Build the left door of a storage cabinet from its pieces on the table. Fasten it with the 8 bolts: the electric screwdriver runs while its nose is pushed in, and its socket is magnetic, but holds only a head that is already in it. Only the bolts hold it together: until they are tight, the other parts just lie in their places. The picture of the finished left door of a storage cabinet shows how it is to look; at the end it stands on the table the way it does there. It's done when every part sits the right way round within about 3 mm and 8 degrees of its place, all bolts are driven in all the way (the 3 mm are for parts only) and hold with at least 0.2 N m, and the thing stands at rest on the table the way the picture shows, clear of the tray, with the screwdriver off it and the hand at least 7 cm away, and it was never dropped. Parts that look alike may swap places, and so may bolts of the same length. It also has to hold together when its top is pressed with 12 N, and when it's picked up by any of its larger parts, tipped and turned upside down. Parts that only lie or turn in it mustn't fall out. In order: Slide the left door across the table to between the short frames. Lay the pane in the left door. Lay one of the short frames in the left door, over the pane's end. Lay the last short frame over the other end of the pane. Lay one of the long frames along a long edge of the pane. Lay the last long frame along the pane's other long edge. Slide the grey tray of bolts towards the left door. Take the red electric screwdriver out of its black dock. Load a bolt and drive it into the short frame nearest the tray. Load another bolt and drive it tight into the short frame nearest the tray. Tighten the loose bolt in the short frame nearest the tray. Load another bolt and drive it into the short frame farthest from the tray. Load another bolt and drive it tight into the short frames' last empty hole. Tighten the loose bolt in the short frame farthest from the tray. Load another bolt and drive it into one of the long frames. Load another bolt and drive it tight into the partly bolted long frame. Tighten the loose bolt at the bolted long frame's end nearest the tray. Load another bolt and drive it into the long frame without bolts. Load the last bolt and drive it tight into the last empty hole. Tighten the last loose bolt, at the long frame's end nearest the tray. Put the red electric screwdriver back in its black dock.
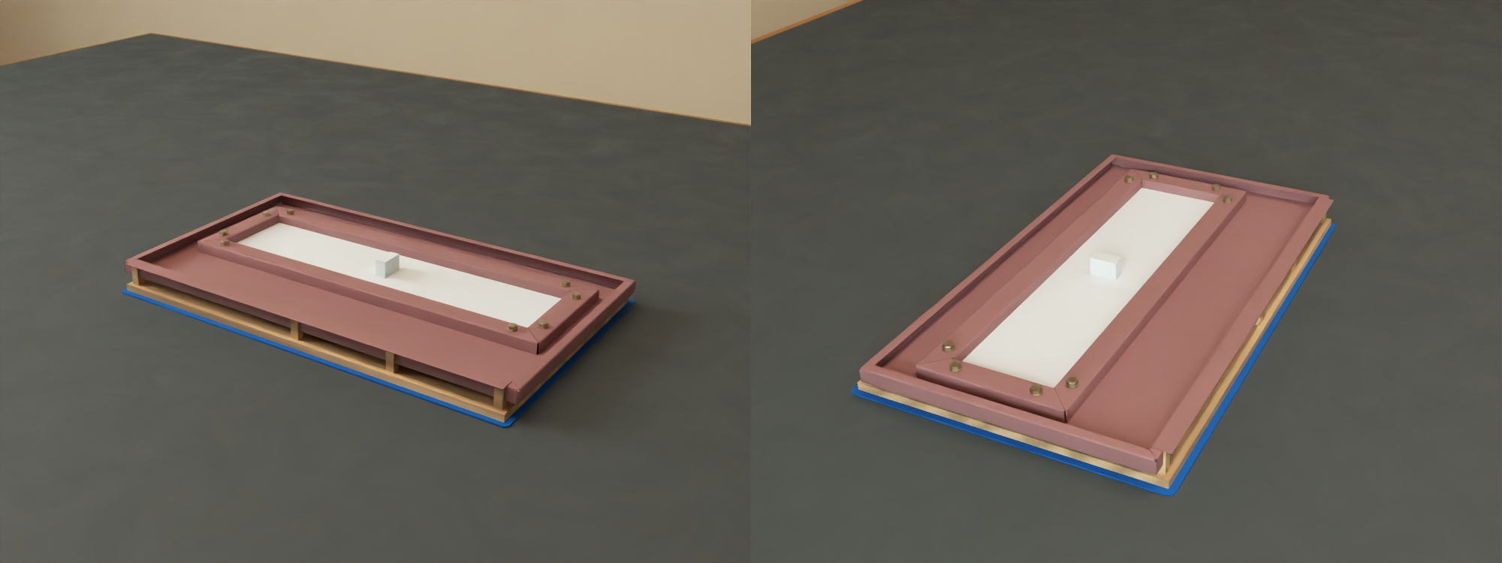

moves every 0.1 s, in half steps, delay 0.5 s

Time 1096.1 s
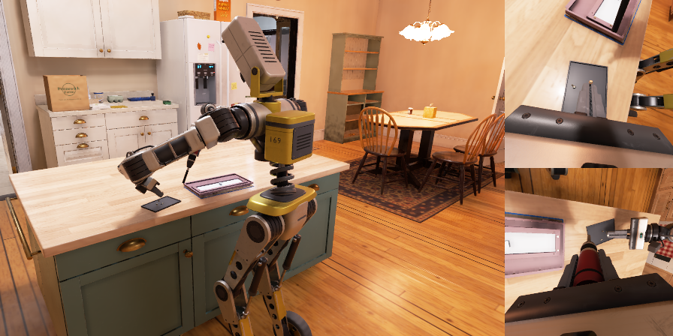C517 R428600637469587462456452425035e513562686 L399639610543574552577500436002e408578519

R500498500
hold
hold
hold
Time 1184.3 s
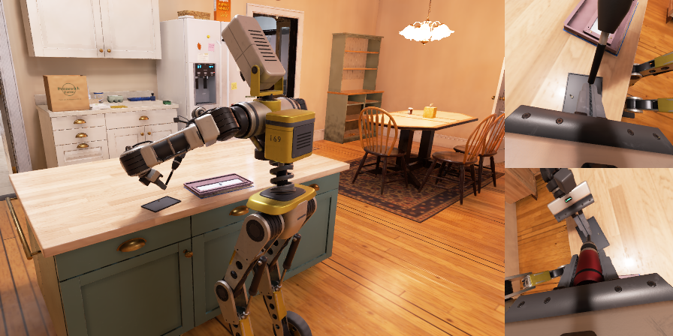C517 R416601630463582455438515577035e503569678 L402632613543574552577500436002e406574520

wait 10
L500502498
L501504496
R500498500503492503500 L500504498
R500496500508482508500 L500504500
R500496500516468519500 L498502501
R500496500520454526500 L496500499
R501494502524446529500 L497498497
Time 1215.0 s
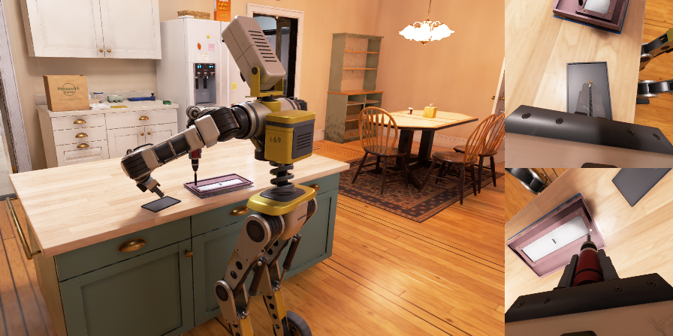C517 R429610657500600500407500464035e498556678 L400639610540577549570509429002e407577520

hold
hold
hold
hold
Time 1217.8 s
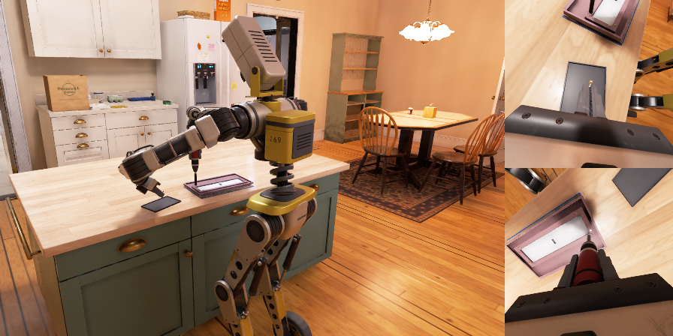C517 R429610657500600500407500464035e498556678 L400639609543573552577500436002e408577519

R500504500
R500500500
R500492500
R500486500
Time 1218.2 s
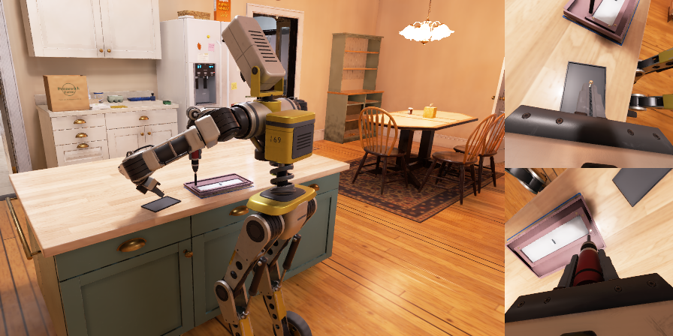C517 R429610657500600500407500464035e498556678 L400639609543573552577500436002e408577519

R500472500
R500456498
R500454500
R502464500
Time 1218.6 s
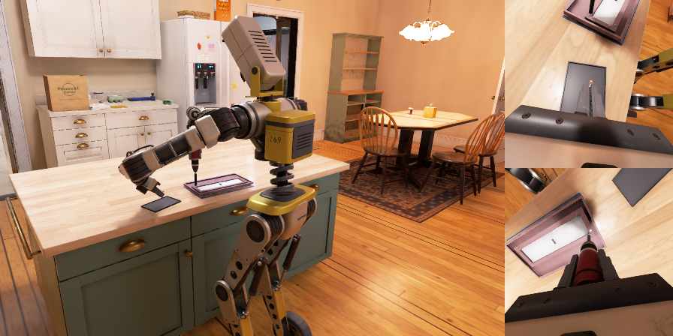C517 R429610657500600500407500464035e498556678 L400639609543573552577500436002e408577519

R500476500
hold
R500496500
hold
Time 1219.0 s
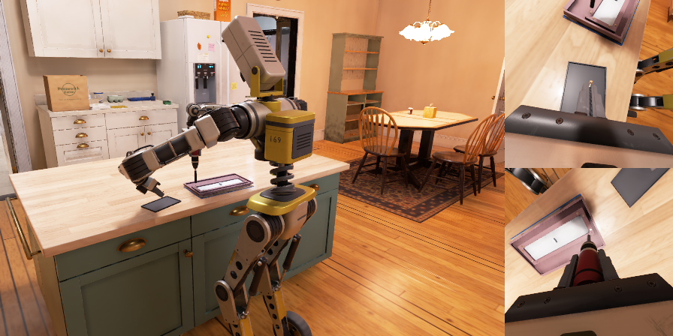C517 R430605656500600500407500464035e498554679 L400639609543573552577500436002e408577519

hold
hold
hold
hold
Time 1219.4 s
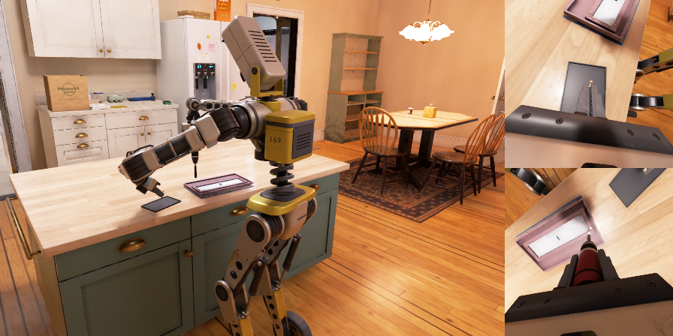C517 R430600657500600500407500464035e498551679 L400639609543573552577500436002e408577519

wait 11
R498498493497496503500
R492496483492488506500
R487496472486476513500
R481496460482466520500
R478496451478456528500
R475496446477450533500
R473494444478450538500
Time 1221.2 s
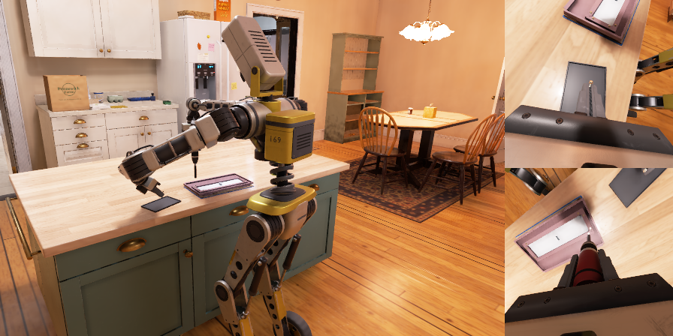C517 R429600656499600499407499463035e498552679 L400639609543573552577500436002e408577519

R473494445482454539500
R476494450484460537500
R480496458488466532500
R487500470492478523500
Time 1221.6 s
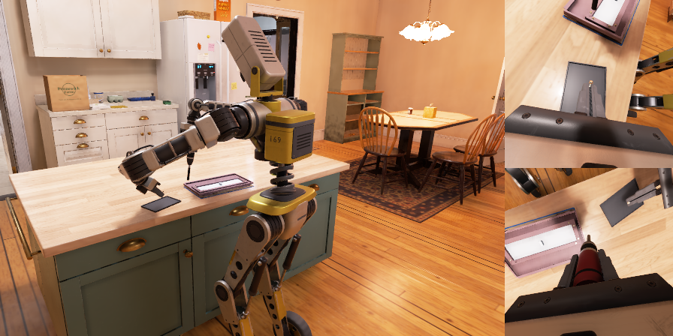C517 R425600648486598484421480443035e500555680 L400639609543573552577500436002e408577519

R491504479497488514500
R493504488
R496506493500498502500
R499504498
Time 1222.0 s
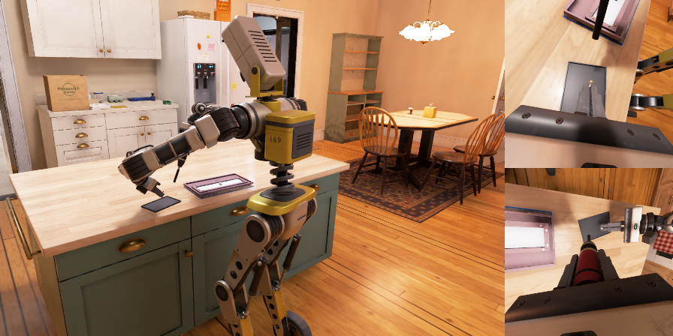C517 R420599636469587463455452425035e504563681 L400639609543573552577500436002e408577519

R500502498
hold
hold
hold
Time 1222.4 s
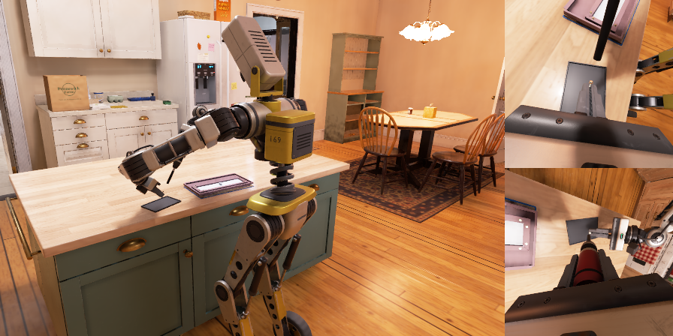C517 R417600631464582456470445422035e504566680 L400639609543573552577500436002e408577519

hold
hold
hold
hold
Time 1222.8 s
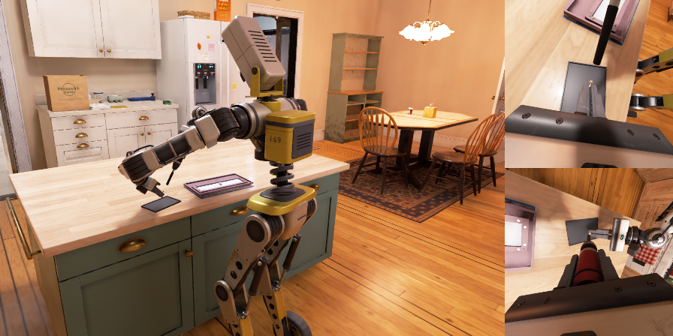C517 R417601630464582456470445422035e504567679 L400639609543573552577500436002e408577519

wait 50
L502498500
L505492503
L506486508
L509478513
L513476516
L511482513
L508486508
L505490503
R500498500498504500500 L502496500
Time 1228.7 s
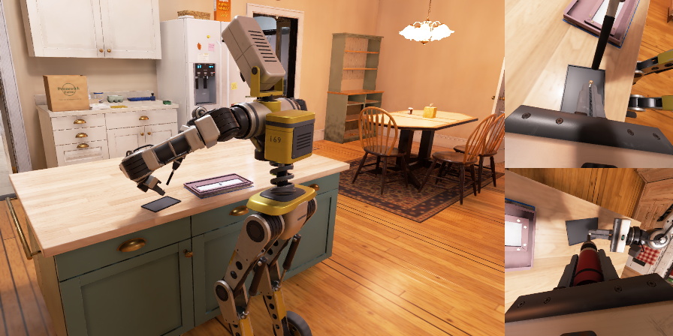C517 R417601630464582456470445422035e504567679 L401637611543573552577500436002e407577519

R500498500493512494500 L503498503
R500498500489524487500 L501498504
R500500498483540479500 L499496504
R500500498476550473500
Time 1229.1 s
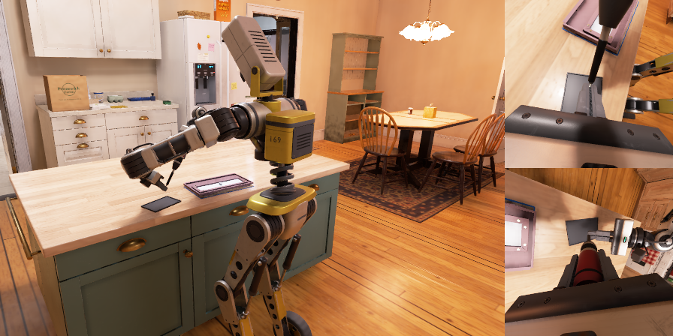C517 R417601630464582456470445422035e504567679 L403633613543574552577500436002e407576520

R500500498474556471500 L500496500
R500500498473558468500 L502496499
R500500500473558468500 L504498501
R500500500475558469500 L503498503
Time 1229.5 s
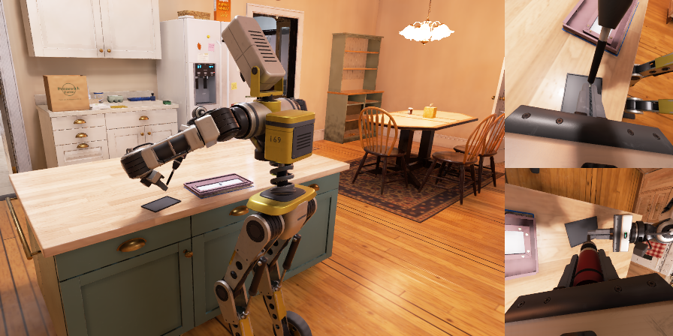C517 R417600630463582456455443431035e504567679 L403633614543574552577500436002e407576520

R500500500475558469500
R500500500475558469500 L500498502
R502500500473558470500
R502500500474558471500
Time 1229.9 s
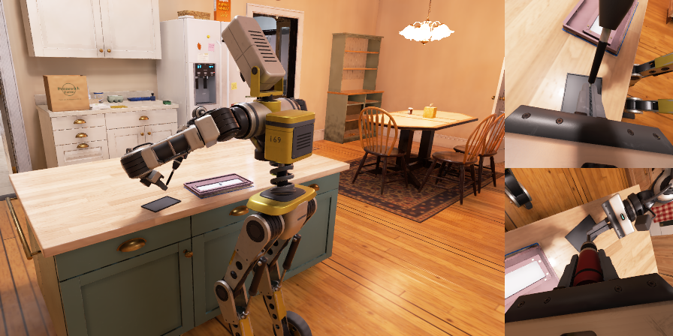C517 R417600630464582455420448469035e504567679 L403633613543574552577500436002e407575520

R500500498473558468500 L500498500
R500500498473558468500
R500500498475556469500
R500498498478548472500
